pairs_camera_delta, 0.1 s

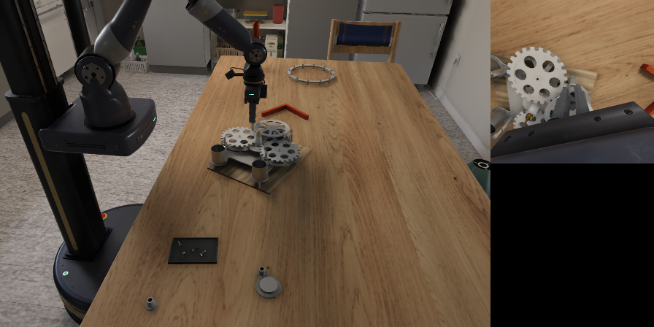R 25 -160 1239, -2 82 57, 11 -57 82, 13. Base. Camera 1439, 1 -82 -57

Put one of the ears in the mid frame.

position x=+1 y=+3 z=+2 grip=-13 | base forward=+0 left=+0 turn_left=+0.0
